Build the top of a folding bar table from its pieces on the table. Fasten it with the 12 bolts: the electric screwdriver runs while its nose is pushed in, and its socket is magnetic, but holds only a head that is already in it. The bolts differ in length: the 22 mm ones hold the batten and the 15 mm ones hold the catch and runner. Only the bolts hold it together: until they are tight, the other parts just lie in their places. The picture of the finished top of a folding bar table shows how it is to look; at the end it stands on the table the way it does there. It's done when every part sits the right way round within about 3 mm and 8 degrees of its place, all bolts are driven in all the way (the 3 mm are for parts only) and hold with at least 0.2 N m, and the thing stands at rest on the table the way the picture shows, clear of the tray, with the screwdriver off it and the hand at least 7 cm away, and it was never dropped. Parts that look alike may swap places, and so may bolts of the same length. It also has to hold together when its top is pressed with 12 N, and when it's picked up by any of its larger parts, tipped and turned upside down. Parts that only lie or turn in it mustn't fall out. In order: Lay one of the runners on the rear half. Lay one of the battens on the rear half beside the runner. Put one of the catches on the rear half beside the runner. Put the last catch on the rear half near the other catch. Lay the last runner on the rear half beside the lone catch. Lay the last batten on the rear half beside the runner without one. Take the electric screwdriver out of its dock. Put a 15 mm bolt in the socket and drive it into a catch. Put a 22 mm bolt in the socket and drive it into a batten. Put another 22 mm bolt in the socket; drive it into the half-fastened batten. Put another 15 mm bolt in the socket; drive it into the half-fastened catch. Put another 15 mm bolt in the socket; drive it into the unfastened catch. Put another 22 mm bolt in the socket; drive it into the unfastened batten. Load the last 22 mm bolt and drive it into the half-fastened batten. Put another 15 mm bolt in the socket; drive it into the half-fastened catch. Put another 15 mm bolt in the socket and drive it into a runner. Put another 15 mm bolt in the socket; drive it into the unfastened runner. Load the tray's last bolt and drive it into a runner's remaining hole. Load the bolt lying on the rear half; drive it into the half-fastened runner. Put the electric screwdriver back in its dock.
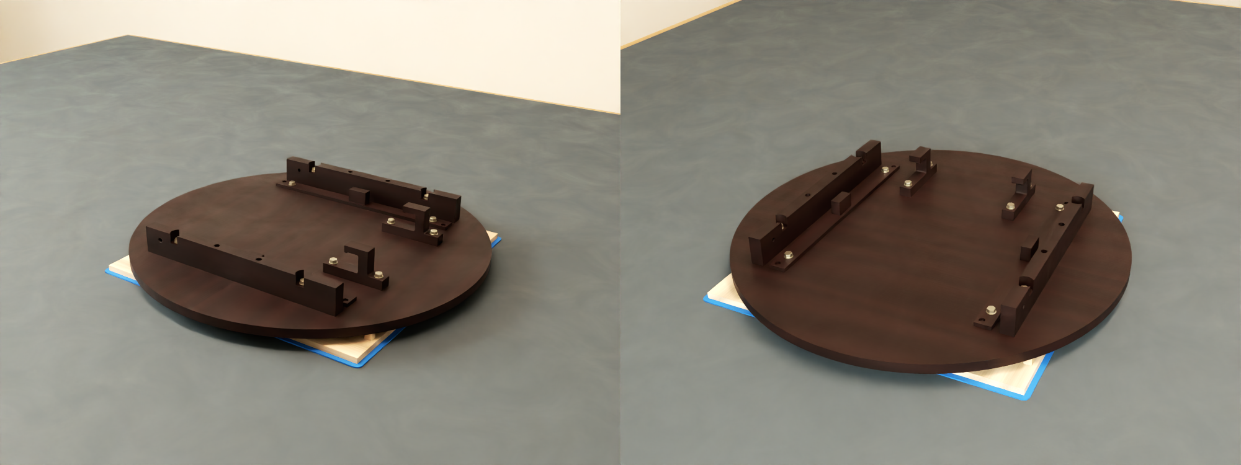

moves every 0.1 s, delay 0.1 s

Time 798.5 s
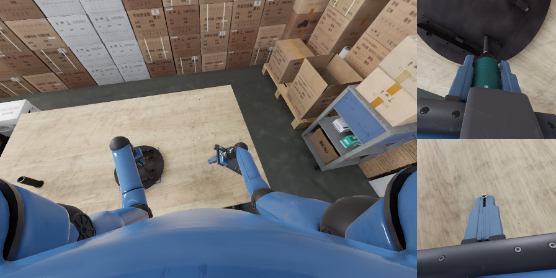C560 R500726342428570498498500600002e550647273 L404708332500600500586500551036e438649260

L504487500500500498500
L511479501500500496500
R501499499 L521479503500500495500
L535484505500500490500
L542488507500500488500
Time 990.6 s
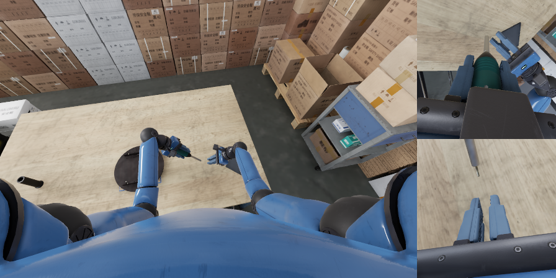C560 R500726342431573499499500600014e549647271 L465693339554584501572453551036e443649260

L453501486500501514500
L453502485500501515500
L452502485499500515500
L450501485499500516500
L450501486500500516500
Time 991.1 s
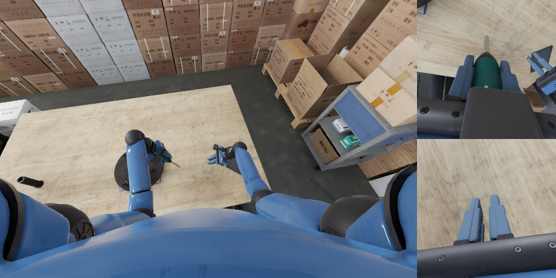C560 R500726342431573499499500600014e549647271 L439694332529596500582475551036e442650255

L453501486500500515500
L455502486499500514500
L457503486499500514500
L465505489500500512500
L476508494500500508500
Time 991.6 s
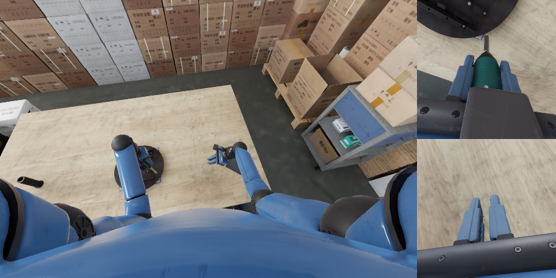C560 R500726342431573499499500600014e550647271 L416696325505600500586496551036e443650252

L487510497500500505500
L494510500
L498508500
L499504500
L500501500
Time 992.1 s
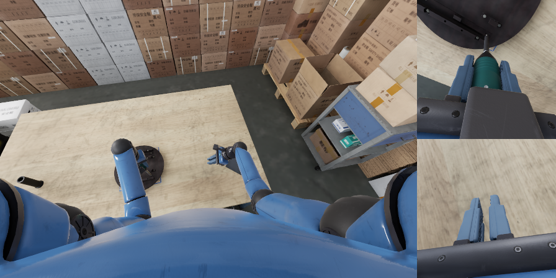C560 R500726342431573499499500600014e549647271 L412701324500600500586500551036e443650251

hold
hold
hold
hold
hold
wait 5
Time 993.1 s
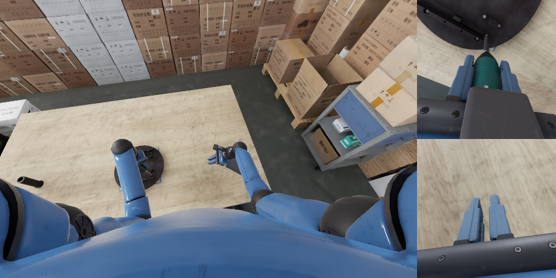C560 R500726342431573499499500600014e549647271 L412702324500600500586500551036e443650251

hold
hold
hold
hold
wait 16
L500500499
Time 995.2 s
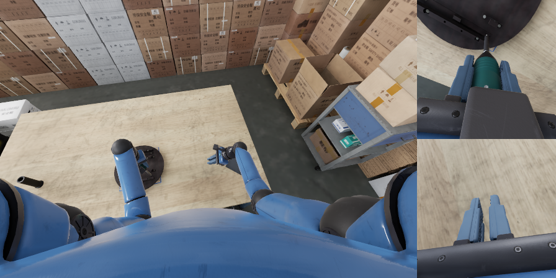C560 R500726342431573499499500600014e549647271 L412702324500600500586500551036e443650251

L500502497
L500504497
L500503499
L500502500
L500502500
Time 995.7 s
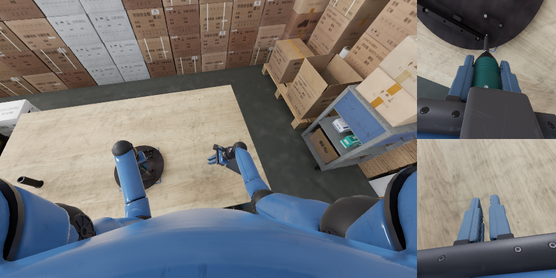C560 R500726342431573499499500600014e549647271 L412704324500600500586500551036e443650250

L500502500
L500501500
L500500500
L500500500
L501501500
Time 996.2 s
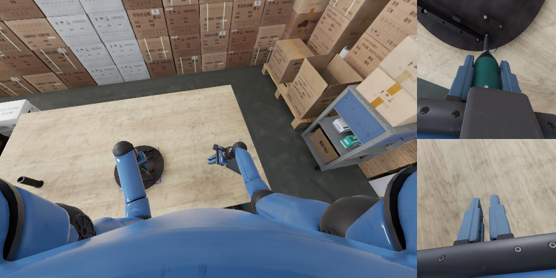C560 R500726342431573499499500600014e549647271 L411705324500600500586500551036e443650250

L501501500
L500500499
hold
hold
hold
hold
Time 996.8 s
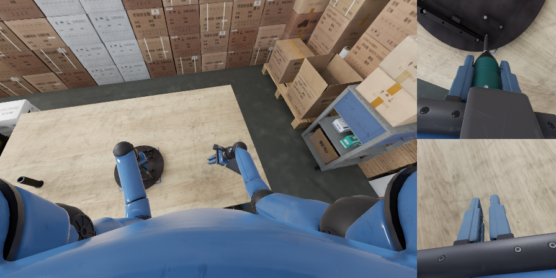C560 R500726342431573499499500600014e549647271 L411706324500600500586500551036e443650250

hold
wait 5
L500499500499500500500
hold
hold
hold
